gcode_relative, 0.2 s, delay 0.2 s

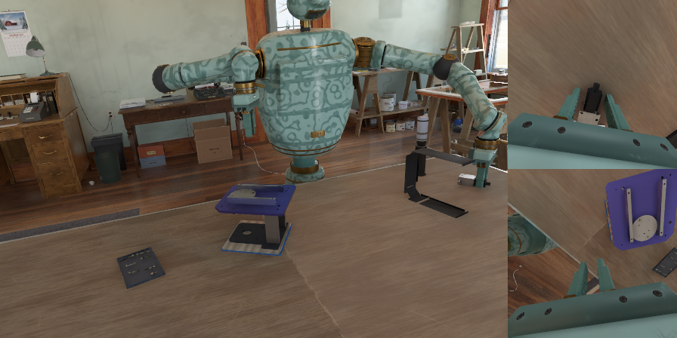R 357 -320 270, 0 0 -100, 85 -53 0, 18. L 519 424 18, 0 0 -100, 55 -84 0, 44. Base. Camera 1406 -572 537, -91 22 -34, 27 96 -9

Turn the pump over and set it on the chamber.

T2 G91 G1 X-0.7 Y0.0 Z0.3 A0.0 B0.2 C0.0 S0.3
